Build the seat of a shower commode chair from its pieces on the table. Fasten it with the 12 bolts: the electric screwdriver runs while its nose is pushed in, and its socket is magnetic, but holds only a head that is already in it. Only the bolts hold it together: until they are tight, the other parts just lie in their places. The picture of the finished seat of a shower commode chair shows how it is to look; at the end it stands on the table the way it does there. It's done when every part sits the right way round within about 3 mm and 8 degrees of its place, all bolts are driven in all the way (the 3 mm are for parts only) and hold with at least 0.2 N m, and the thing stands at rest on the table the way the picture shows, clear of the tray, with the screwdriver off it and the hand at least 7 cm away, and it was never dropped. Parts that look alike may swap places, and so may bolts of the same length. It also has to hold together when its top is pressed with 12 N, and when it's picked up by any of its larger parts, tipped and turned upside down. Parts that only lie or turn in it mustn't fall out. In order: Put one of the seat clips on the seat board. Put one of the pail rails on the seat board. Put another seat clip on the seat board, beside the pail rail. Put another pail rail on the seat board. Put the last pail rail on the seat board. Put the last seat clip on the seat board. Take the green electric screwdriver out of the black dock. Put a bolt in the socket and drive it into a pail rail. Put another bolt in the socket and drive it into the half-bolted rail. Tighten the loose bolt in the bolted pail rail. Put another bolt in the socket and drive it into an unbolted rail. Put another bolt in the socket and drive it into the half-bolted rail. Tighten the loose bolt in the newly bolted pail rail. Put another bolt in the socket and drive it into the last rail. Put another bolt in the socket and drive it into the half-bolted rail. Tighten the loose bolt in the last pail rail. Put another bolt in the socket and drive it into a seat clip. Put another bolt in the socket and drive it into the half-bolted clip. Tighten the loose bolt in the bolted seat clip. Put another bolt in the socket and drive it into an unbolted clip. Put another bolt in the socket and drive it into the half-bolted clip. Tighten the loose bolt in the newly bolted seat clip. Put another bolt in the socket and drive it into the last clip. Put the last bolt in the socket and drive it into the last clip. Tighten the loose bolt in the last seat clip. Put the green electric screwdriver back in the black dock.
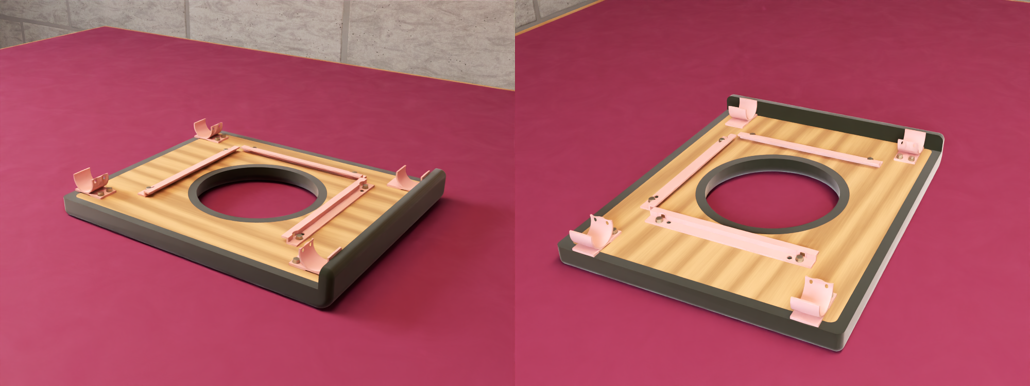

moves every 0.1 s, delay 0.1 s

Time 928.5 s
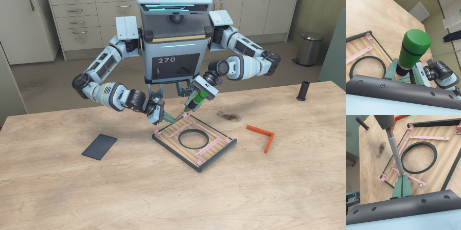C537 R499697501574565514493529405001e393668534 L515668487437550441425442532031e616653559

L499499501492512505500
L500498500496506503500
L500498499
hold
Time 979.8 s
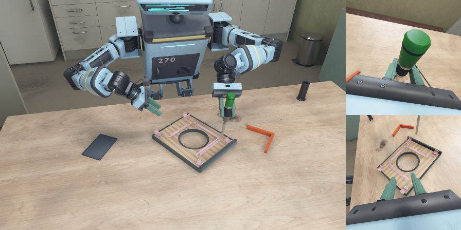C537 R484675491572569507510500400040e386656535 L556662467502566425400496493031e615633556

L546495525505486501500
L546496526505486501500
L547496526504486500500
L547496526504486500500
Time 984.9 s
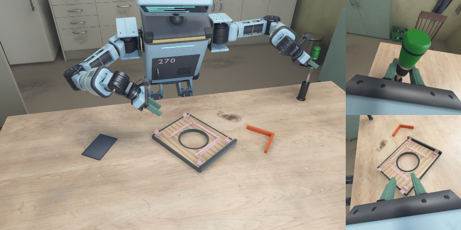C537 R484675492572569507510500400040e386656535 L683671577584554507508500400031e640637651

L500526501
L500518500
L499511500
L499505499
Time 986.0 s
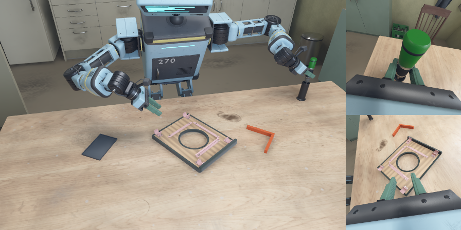C537 R484675492572569507510500400040e386656534 L683680577584554507508500400031e640638650

L499505500
L499505500
L499505500
L500505500
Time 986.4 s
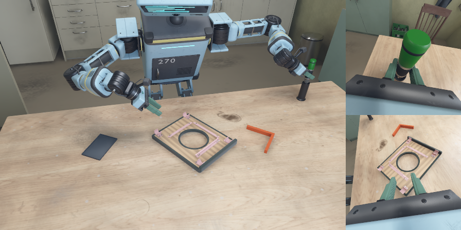C537 R484675492572569507510500400040e386656534 L683682577584554507508500400031e641638649

L500506500
L500505499
L500497500
hold
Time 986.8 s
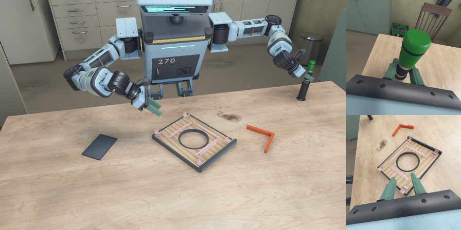C537 R484674492572569507510500400040e386656535 L683684577584554507508500400031e641638649

hold
hold
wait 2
L500500500500500500531
hold
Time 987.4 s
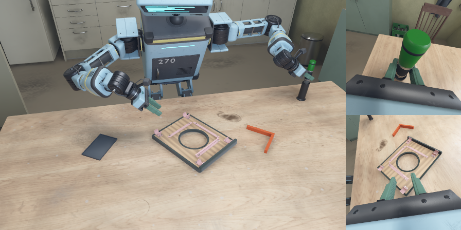C537 R484675492572569507510500400040e386656534 L683683577584554507508500400035e641638649

hold
hold
hold
hold
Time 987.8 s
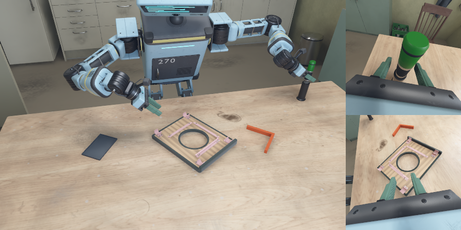C537 R484675492572569507510500400040e386656534 L683683577584554507508500400062e641638649

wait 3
L497500500
L493500499
L485500499
L477499499
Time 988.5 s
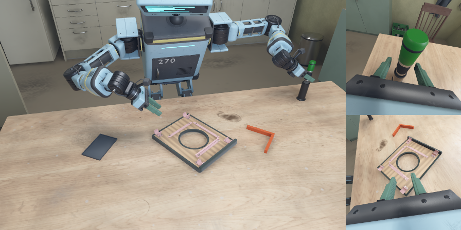C537 R484675492572569507510500400040e386656534 L678683577584554507508500400062e641638648

L470498498
L467497498
L468495498
L470493497
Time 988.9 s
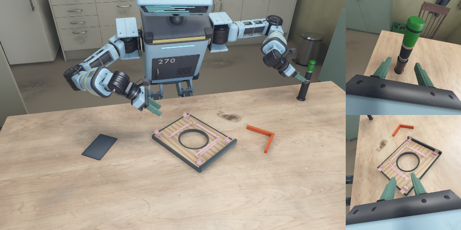C537 R484675492572569507510500400040e386656534 L666682576584554507508500400062e642638645

L477493498
L485495499
L493498499
L498499500
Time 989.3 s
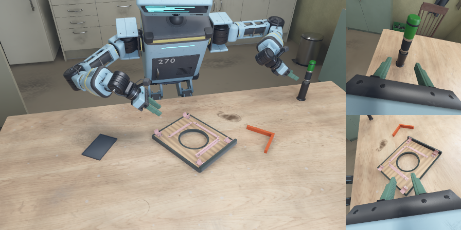C537 R484675492572569507510500400040e386656534 L659680575584554507508500400062e643638642

hold
hold
hold
hold
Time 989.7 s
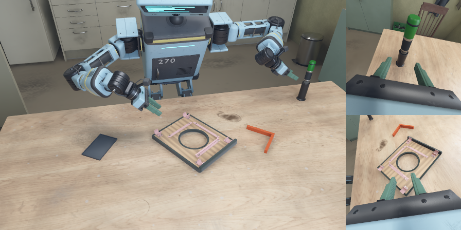C537 R484675492572569507510500400040e386656534 L659680576584554507508500400062e643638642

hold
hold
hold
hold
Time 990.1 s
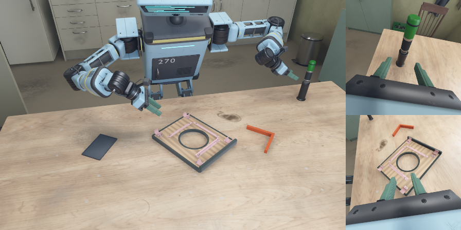C537 R484675492572569507510500400040e386656534 L659680576584554507508500400062e643638642

hold
hold
hold
hold
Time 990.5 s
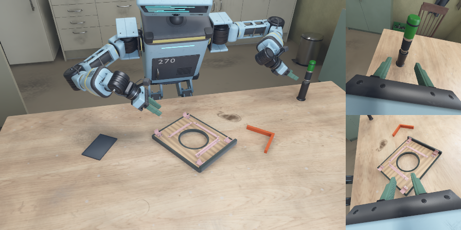C537 R484675492572569507510500400040e386656534 L659680576584554507508500400062e643638642

done
